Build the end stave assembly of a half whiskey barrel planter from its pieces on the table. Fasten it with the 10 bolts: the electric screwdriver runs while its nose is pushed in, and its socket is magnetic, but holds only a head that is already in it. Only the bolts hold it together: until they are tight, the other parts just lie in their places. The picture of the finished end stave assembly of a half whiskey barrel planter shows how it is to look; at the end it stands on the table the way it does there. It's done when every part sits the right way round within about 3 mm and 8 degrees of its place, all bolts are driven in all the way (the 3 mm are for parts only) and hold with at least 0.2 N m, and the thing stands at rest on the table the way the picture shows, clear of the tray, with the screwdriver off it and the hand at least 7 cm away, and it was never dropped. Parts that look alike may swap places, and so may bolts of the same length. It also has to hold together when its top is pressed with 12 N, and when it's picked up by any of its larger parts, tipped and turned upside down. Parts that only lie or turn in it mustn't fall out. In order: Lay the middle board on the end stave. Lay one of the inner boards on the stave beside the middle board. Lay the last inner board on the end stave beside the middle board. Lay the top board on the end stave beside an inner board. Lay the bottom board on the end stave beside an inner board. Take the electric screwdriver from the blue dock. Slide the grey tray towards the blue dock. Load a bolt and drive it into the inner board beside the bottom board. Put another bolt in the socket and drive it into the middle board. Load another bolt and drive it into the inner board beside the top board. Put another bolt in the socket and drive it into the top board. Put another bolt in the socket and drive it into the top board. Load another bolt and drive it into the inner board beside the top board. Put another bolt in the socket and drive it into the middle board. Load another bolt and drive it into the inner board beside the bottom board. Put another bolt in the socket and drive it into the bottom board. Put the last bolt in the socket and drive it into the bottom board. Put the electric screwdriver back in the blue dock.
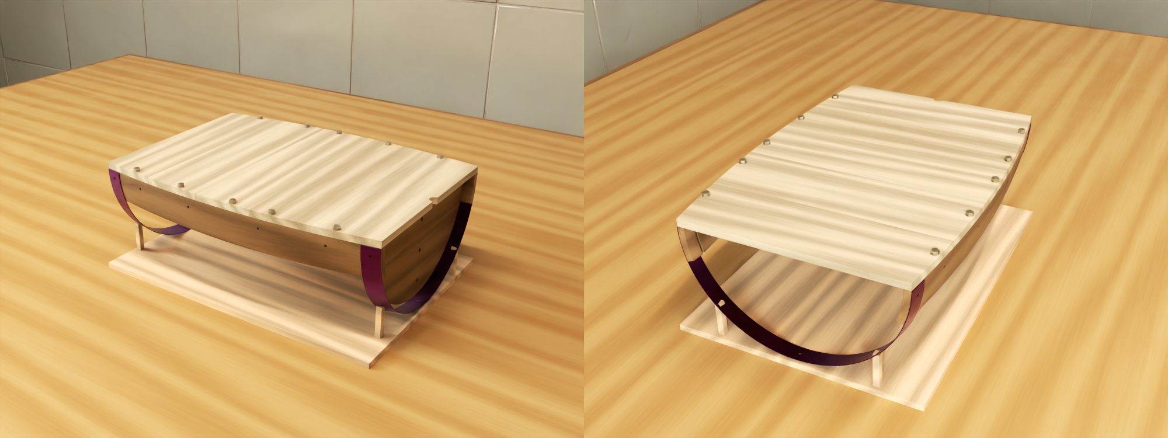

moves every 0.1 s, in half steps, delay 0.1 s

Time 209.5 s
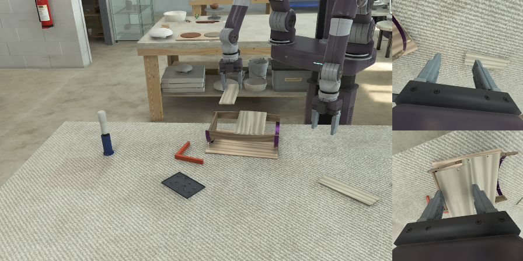C527 R536645634506600498597494477060e565533666 L617662559500600500569500427068e633541582

hold
hold
hold
hold
hold
R500508502501500504500
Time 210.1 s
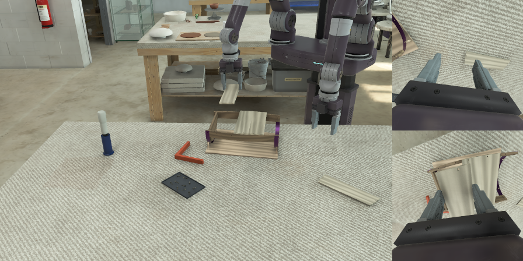C527 R536645634506600498597494477060e565533666 L617662559500600500569500427068e633541582

R500522502502500508500
R500544500502500508500
R500566498502498508500
R500574498
R502570500
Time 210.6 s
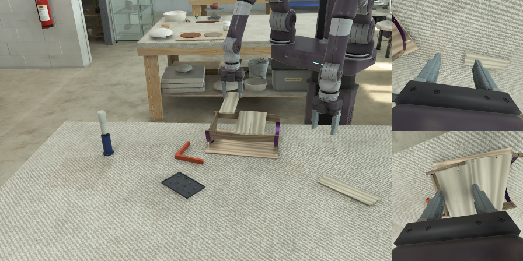C527 R536657634501600500597499477060e563539661 L617662559500600500569500427068e633541582

R504558501497498497500
R504544501496498493500
R502530501496500493500
R502516501
R502506501498500499500
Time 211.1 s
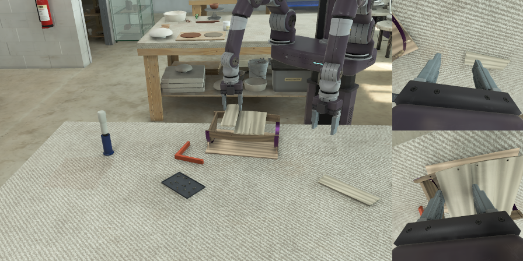C527 R537671634505600499597494478060e557551657 L617662559500600500569500427068e633541582

hold
hold
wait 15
R500502500
R498504499
R495508497500502498500
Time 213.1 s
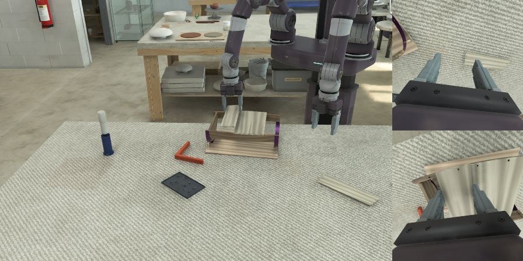C527 R537671633506600498597494478060e556552657 L617662559500600500569500427068e633541582

R493514498
R493516498
R498512499
R500506500
R504504501
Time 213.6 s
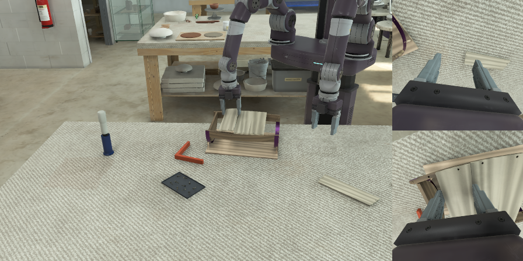C527 R535675632507600498597493477060e555556656 L617662559500600500569500427068e633541582

R504502501
R504502501
R502502501
R502502501
R502502501
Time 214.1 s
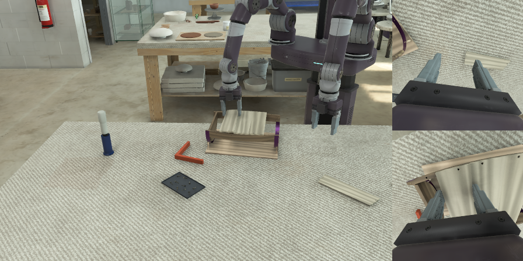C527 R536676632507600498597493477060e555557655 L617662559500600500569500427068e633541582

R502502501
R502504501
hold
hold
hold
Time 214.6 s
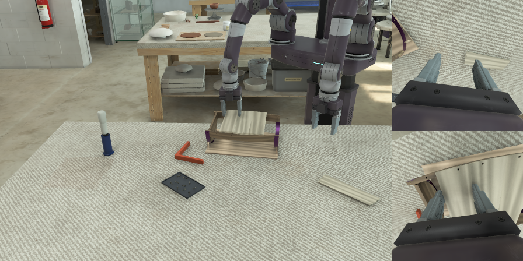C527 R536677632506600498597494477060e555557655 L617662559500600500569500427068e633541582

hold
R502504501500500498505
hold
R502504501500500498515
hold
R502502501500500498487
hold
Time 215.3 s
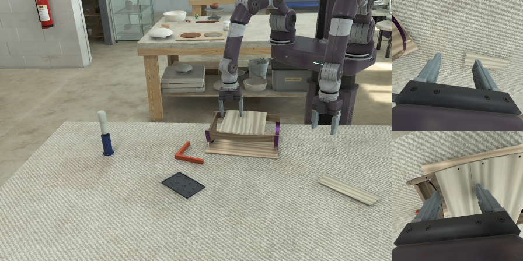C527 R536677632507600498597493477075e555557655 L617662559500600500569500427068e633541582

hold
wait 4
R500498502
R500496502500500502505
hold
hold
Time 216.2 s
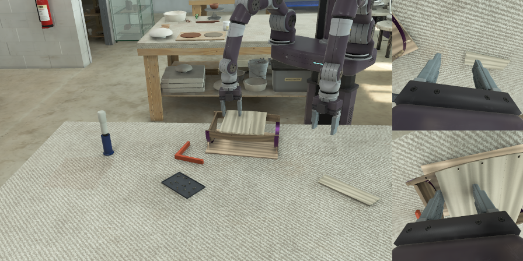C527 R536677632507600498597493477068e555557655 L617662559500600500569500427068e633541582

hold
hold
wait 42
L502498501500498500504
R500494502 L502504493500490500500
R500490502500500502500 L503512485500476500500
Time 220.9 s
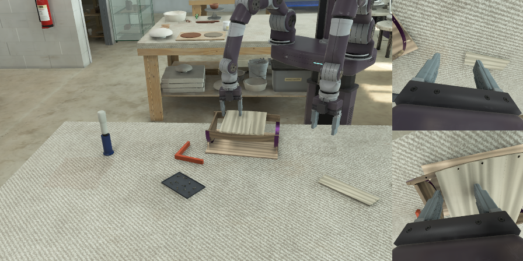C527 R536676632507600498597493477067e555557655 L617663559500600500570500429072e633541582

R499482504501500506500 L505520470500458500500
R499474504502500508500 L508528455500442500500
R496466509502500508500 L508532449498432500500
R494462518501500506500 L508534449498430500505
R489464531501500504500 L509536451498430500500
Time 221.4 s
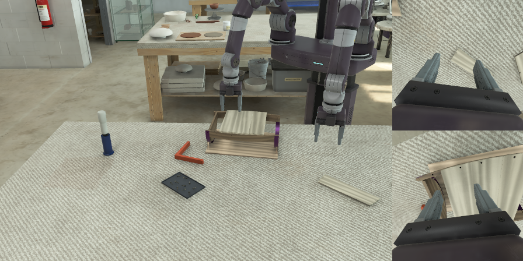C527 R535670634501600499597499477067e557551656 L618670548501600500596500471072e633549576

R485470541 L508538455498430500500
R483478547 L506542457498430500500
R482484552 L507546459498430500500
R482490552 L506550466498430500500
R482494552 L506550472498436500504
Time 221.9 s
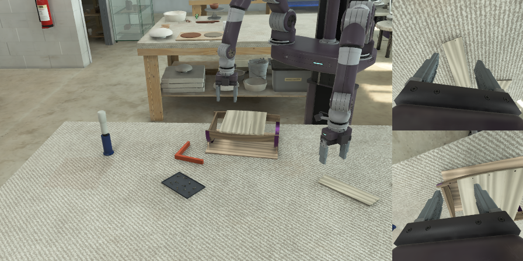C527 R530663645500600499597500477067e556544665 L620683535501600501592499538077e635563567

R483496547 L505548480498450500500
R485496541 L504542491499468502497
R491496529 L501528498499484502500
R494498518 L500514500
L500506502
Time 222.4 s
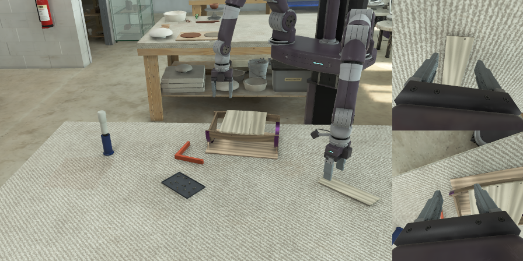C527 R526662655500600499597500477067e553542672 L621694532500600501574499567078e636576563

hold
R500498502
hold
L500498502
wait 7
L500500502
L500506500
